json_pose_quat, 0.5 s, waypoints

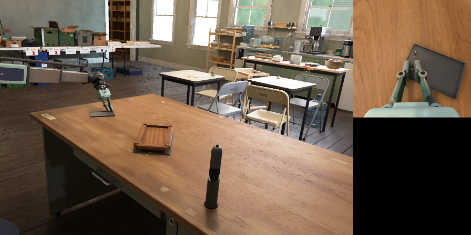R 833 56 27, 0 -64 -77, -100 0 0, 11. Base. Camera -148 -1502 578, 68 66 -31, 71 -70 6
{"arm": {"position": [0.833, 0.056, 0.027], "rotation": [0.241, 0.666, -0.664, 0.241], "gripper": 0.011}, "base": [0.000, 0.000, 0.000]}

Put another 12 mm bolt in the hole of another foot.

{"arm": {"position": [0.834, 0.062, 0.029], "rotation": [0.365, 0.607, -0.605, 0.364]}}
